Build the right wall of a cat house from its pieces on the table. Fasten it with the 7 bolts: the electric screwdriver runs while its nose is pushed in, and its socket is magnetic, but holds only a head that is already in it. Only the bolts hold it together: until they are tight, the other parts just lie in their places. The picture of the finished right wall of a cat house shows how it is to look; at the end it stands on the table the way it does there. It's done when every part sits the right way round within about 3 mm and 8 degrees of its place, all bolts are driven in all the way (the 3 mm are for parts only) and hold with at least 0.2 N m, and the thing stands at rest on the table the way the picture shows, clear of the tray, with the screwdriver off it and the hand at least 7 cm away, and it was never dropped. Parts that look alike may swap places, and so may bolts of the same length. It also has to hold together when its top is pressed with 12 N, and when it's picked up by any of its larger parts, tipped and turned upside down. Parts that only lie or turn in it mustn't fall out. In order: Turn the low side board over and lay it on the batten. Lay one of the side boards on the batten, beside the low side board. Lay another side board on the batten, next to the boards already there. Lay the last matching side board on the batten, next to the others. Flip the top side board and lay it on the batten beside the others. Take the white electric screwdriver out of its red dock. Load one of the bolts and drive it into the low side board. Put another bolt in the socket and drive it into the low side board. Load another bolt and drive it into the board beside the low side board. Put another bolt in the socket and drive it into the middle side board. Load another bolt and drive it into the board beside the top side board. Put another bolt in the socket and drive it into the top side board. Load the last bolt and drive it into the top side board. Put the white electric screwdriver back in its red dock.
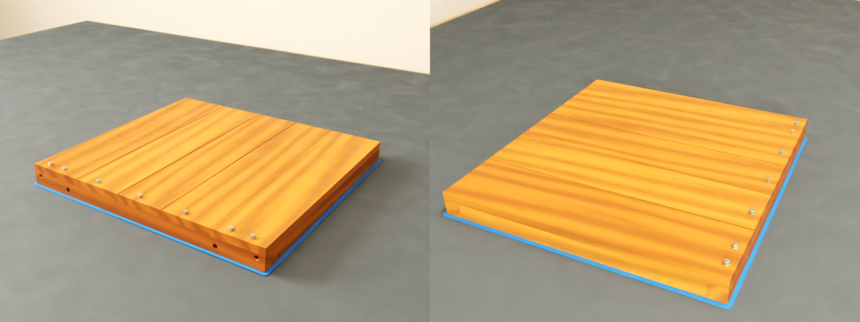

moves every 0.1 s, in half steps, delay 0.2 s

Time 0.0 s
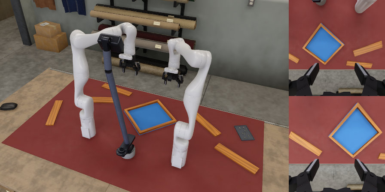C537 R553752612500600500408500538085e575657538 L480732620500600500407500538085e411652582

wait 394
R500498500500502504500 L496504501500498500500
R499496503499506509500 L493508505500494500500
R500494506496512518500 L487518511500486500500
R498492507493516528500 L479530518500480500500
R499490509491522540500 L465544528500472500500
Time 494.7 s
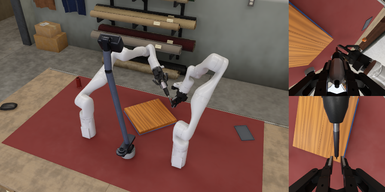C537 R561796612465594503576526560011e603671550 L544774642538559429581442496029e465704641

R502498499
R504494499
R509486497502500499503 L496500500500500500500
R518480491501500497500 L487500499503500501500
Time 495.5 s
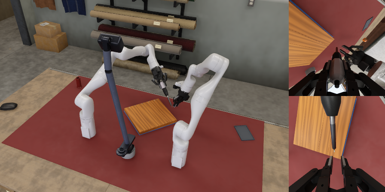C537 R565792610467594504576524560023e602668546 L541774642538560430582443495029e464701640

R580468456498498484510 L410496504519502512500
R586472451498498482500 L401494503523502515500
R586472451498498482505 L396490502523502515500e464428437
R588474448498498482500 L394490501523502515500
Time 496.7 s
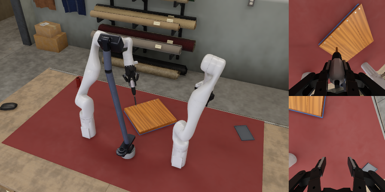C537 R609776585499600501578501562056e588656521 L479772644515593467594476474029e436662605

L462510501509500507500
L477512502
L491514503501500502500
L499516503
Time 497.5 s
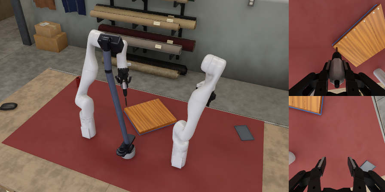C537 R610776585500600500578500562056e589657521 L468777645509596475595484472029e434660602

L500500500
hold
hold
hold
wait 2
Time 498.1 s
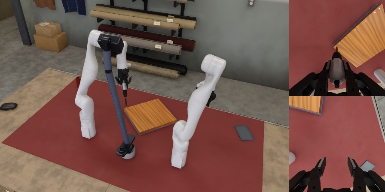C537 R610776585500600500578500562056e589656520 L468778645509596475595484472029e434660602

hold
hold
hold
hold
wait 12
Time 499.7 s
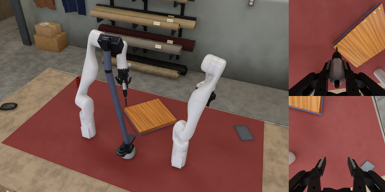C537 R610776585500600500578500562056e589656520 L468778645509596475595484472029e434660602

hold
hold
hold
hold
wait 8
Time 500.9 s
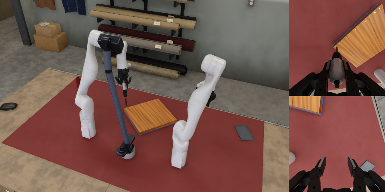C537 R610776585500600500578500562056e589656520 L468778645509596475595484472029e434660602

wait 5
L501500502
L501502502
L501504502
L500506500502500499500
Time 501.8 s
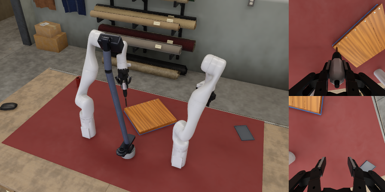C537 R610776585500600500578500562056e589656520 L468778645509596475595484472029e434660602

hold
L499500498
L501500502
hold
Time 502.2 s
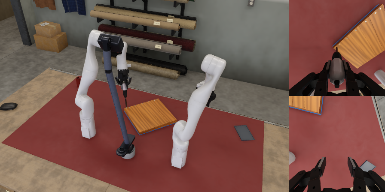C537 R610776585500600500578500562056e589656520 L468779645509597476595484472029e435660602

L500500504
hold
L499500498504500500500
L502500489510500503500
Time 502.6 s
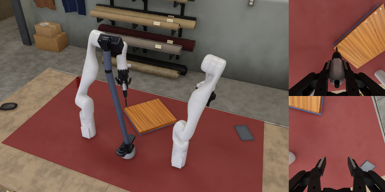C537 R610776585500600500578500562056e589656520 L468779645509597475595484472029e435661603

L507496478517500505500
L509496471520500508500
L510496469524500506500
L510494471524500506500
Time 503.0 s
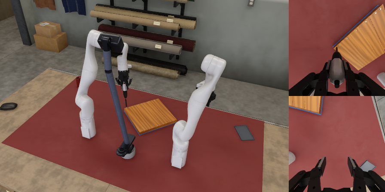C537 R610776585500600500578500562056e589657521 L469779642507598482595488471029e433659598

L509494471519500506500
L508494476515500507500
L505496485510500505500
L502498493
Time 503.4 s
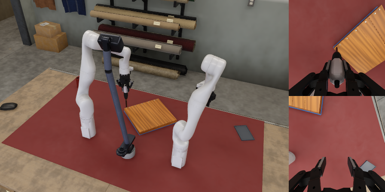C537 R610776585500600500578500562056e589657521 L471779635501600499595498470029e428655585

hold
hold
hold
hold
L500498500
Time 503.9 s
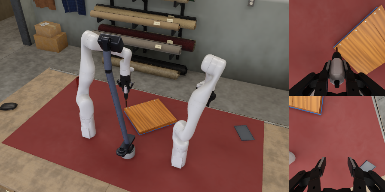C537 R610776585500600500578500562056e589657521 L471779634501600500595499470029e427655584

hold
hold
hold
hold
hold
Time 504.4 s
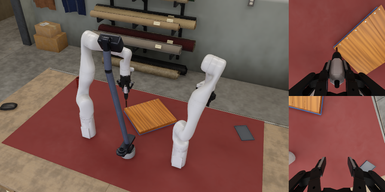C537 R610776585500600500578500562056e589656520 L471778634501600500595499470029e427655584

hold
hold
hold
hold
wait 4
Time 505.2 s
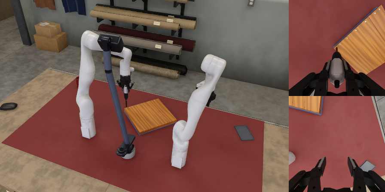C537 R610776585500600500578500562056e589656520 L471778634501600500595499470029e427655584

hold
hold
hold
hold
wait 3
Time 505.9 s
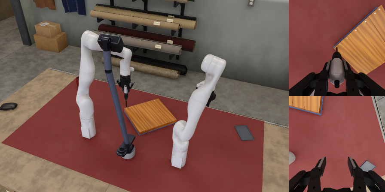C537 R610776585500600500578500562056e589656520 L471778634501600500595499470029e427655584

hold
hold
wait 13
L500502500
L500504500
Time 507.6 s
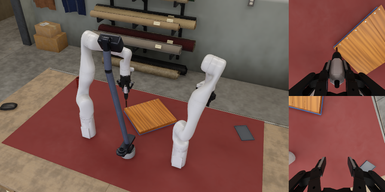C537 R610776585500600500578500562056e589656520 L471778634501600500595499470029e427655584

L500508500
L500508500
L500508500
L500508500
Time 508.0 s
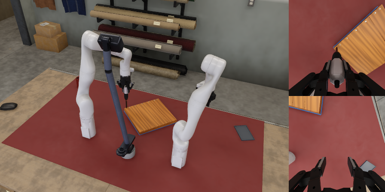C537 R610776585500600500578500562056e589656520 L471780634501600500595499470029e428655585

L500510500
L498512501
L498512501
L498514501
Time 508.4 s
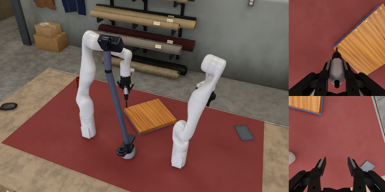C537 R610776585500600500578500562056e589656520 L471781634501600500595499470029e429655585

hold
hold
L497512499
hold
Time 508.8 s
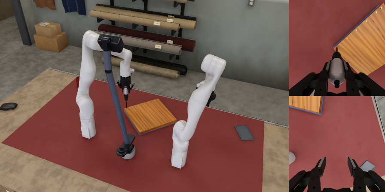C537 R610776585500600500578500562056e589656520 L471781634501600500595499470029e429655586

L499512498
hold
hold
L500512500
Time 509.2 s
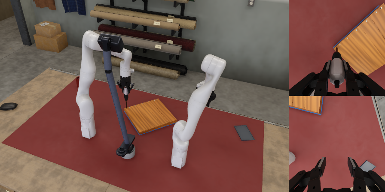C537 R610776585500600500578500562056e589656520 L471781634500600500595500470029e429655585

L498512501
hold
L497514499
hold
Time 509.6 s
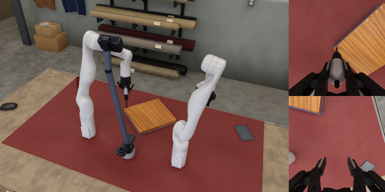C537 R610776585500600500578500562056e589656520 L471782634500600500595499470029e430655586

hold
hold
hold
hold
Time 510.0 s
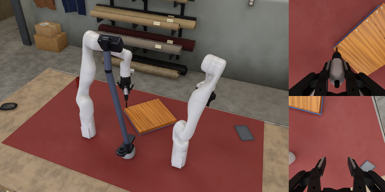C537 R610776585500600500578500562056e589656520 L471782634501600500595499470029e430655586

hold
hold
hold
L498512501
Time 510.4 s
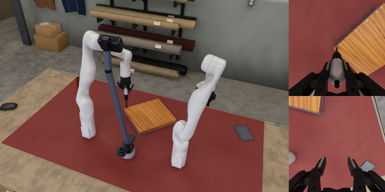C537 R610776585500600500578500562056e589656520 L471782634501600500595499470029e430655586

hold
L498512501
hold
L497512499
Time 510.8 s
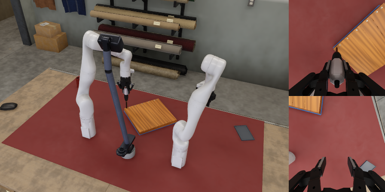C537 R610776585500600500578500562056e589656520 L471782634501600500595499470029e430655586

hold
hold
hold
L500512500
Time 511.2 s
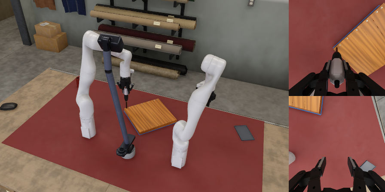C537 R610776585500600500578500562056e589656520 L471782634501600500595499470029e429655586

hold
hold
L497512499
hold
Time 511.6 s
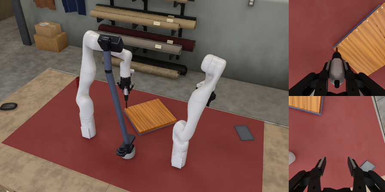C537 R610776585500600500578500562056e589656520 L471782634501600500595499470029e430655586

hold
hold
hold
hold
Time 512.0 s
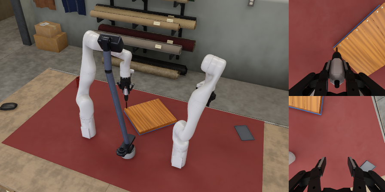C537 R610776585500600500578500562056e589656520 L471783634501600500595499470029e430655586

hold
L499510498
hold
hold
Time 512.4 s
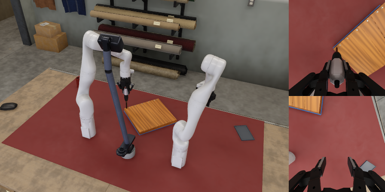C537 R610776585500600500578500562056e589656520 L471783634501600500596499471029e430655586

hold
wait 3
L498508501
L498502501
L498494501
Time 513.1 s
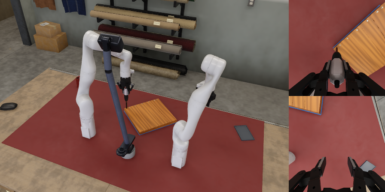C537 R610776585500600500578500562056e589656520 L471783634501600500595499470029e430655586

L500486500
L500476500
L500460500
L500458500
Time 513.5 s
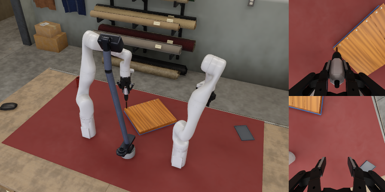C537 R610776585500600500578500562056e589656520 L471781634501600500595499470029e429655585

L500466500
L500476500
hold
hold
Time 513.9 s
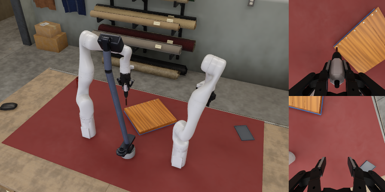C537 R610776585500600500578500562056e589657521 L471773634500600500595500470029e425654583

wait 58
L499498503
L494496507499504498500
L485494512499508498500
L472492521500514500500
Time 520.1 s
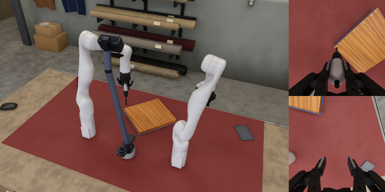C537 R610776585500600500578500562056e589656520 L471773634500600500595500470029e425654583

L460490530500520500500
L449488542500526500500
L441488547500530500500e480498514
L437490549500530500500
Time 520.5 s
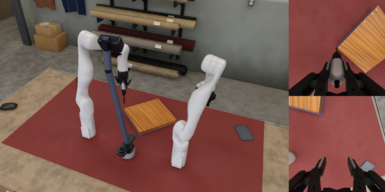C537 R610776585500600500578500562056e589656520 L466772638501600500592499460029e423654583

L434490548500530500500e473500520
L434488548500532500500
L432486546500532500500e472500521
L432486546500532500500e470502524
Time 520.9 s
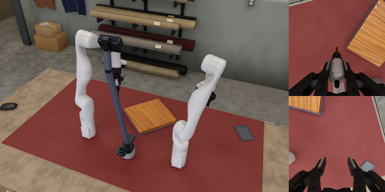C537 R610776585500600500578500562056e589656520 L453770648501600500581499441029e418653586

L431486549500532500500e469502526
L432486553501534502500e471504530
L430488553500534500500e468506535
L427490557500536500500e463508539
